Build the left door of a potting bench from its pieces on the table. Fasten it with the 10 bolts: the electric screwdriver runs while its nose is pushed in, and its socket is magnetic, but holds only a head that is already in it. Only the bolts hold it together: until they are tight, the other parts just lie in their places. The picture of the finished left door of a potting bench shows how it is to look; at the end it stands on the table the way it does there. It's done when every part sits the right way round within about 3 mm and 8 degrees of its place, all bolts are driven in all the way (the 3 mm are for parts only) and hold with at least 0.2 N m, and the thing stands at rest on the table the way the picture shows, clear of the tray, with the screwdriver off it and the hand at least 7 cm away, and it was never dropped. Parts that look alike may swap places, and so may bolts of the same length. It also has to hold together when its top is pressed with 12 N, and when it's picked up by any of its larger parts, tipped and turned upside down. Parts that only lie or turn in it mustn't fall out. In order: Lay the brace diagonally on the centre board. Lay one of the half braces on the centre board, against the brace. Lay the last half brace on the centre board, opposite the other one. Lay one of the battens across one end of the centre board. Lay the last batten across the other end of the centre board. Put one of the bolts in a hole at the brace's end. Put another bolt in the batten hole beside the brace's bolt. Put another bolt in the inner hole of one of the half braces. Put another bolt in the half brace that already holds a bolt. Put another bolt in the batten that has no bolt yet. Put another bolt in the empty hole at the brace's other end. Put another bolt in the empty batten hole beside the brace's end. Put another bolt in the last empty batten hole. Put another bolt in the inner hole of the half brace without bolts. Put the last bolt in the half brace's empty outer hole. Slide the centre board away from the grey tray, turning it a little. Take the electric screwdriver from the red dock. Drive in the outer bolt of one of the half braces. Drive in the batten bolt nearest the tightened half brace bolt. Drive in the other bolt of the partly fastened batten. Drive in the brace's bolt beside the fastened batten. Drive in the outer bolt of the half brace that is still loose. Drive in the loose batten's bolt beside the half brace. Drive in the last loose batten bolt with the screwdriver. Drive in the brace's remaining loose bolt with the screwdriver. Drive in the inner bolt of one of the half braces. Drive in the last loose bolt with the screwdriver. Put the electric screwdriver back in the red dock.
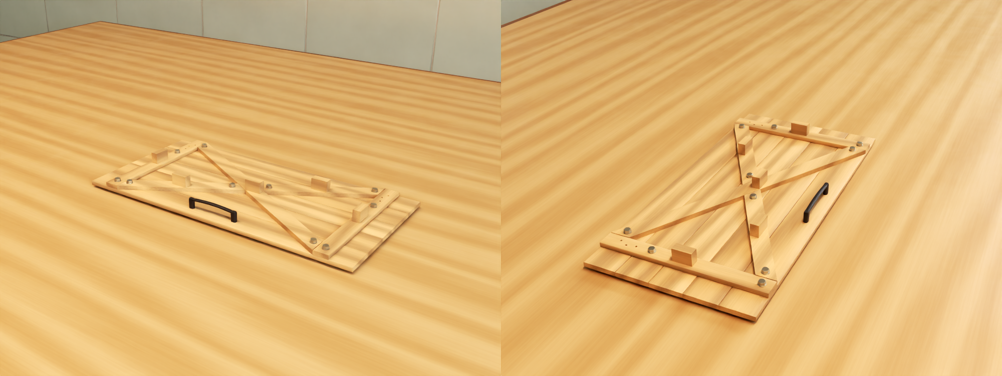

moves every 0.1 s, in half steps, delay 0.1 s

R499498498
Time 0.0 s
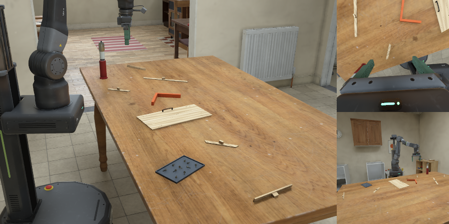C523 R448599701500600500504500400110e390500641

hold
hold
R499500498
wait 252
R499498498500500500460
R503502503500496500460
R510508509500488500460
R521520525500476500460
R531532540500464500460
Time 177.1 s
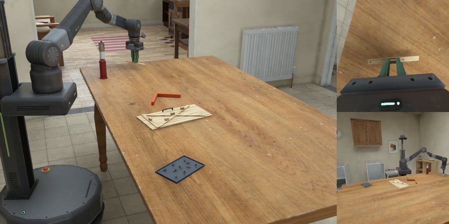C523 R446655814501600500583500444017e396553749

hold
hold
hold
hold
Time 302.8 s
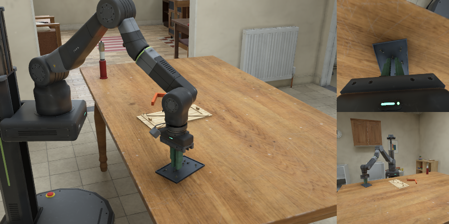C523 R507664510501600500432500573011e457542557

R499512503
R499506503
R499504503
hold
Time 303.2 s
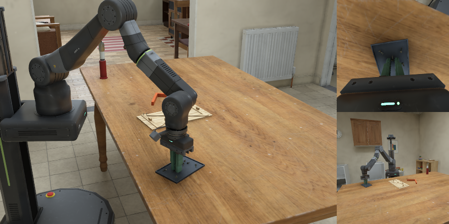C523 R507666510501600500432501573011e458544556

hold
R498498501500500500489
hold
hold
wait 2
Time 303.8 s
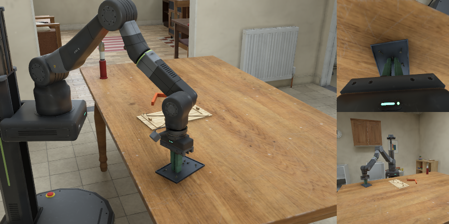C523 R507667510501600500432500573006e458544556

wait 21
R498496501
R498490501
R499478503
R499466511502498499500
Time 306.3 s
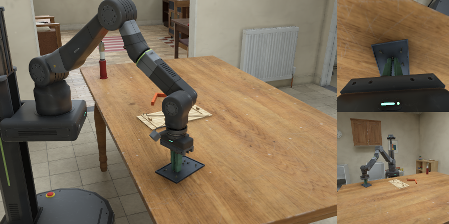C523 R507666510501600500432500573006e458544556

R500460523506494500500
R499464540513488502500
R500472561520482504500
R502482586527476504500
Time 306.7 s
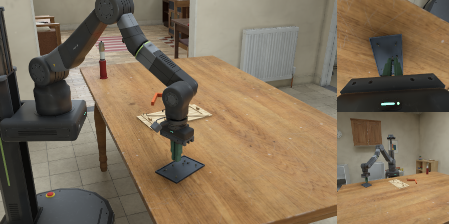C523 R507658516500600507427495569006e456539559

R501488601531472504500
R498492606534470505500
R496492607534470505500
R496490607535470503500
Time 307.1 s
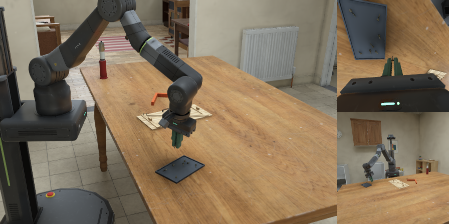C523 R507656537492596528415479549006e457538563

R498488606536470500500
R498490606537472498500
R499492608537474496500
R496492607538476493500
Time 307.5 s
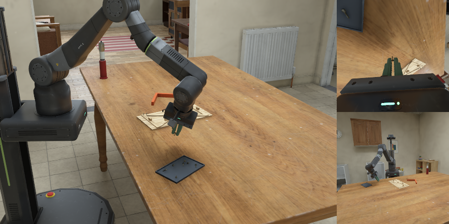C523 R507654559484586548407470523006e460539568

R493490604538476493500
R492490602538476493500
R492490602537476492500
R493488604539480489500
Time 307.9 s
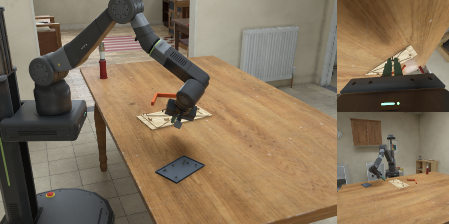C523 R506652581477571566404472498006e463541573

R496488605540482488500
R497488602542484488500
R499490597540484486500
R498492594538486487500
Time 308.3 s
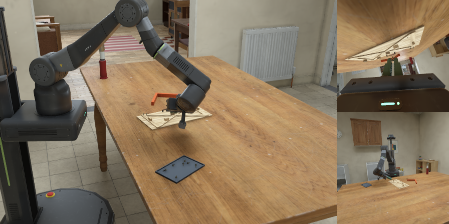C523 R505650603472552581404484478006e468545579

R499498583534486488500
R499508564528490490500
R498520543519494494500
R497528522509498497500
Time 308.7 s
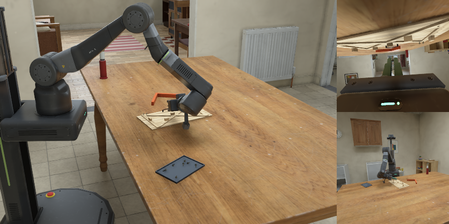C523 R505651619468535588406498467006e473551585

R497528510
R497522503
R498514501
hold
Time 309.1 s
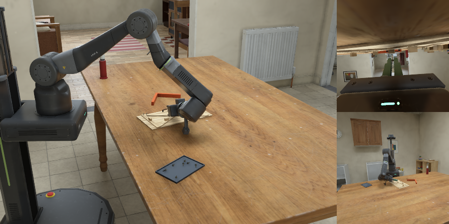C523 R505656621468533589406499466006e476557585

hold
hold
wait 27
R497502499
R494504496
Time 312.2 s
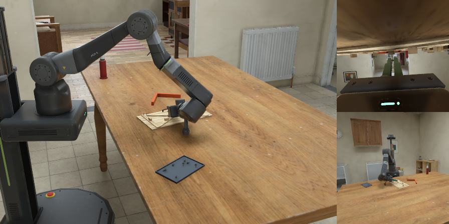C523 R505657621468533589406499466006e476557585

R494506496
R495508498
R497508499
R498508501
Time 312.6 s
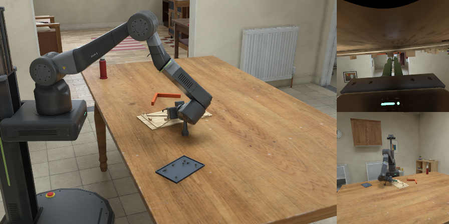C523 R504659620468533589406499466006e476558585

R499508503
R496508501
R496506499
R499504498
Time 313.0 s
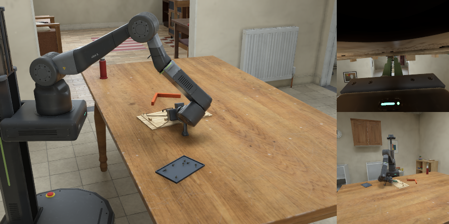C523 R504661620468533589406499466006e477560585

R501502497
R502500499
R501500502
R499500503
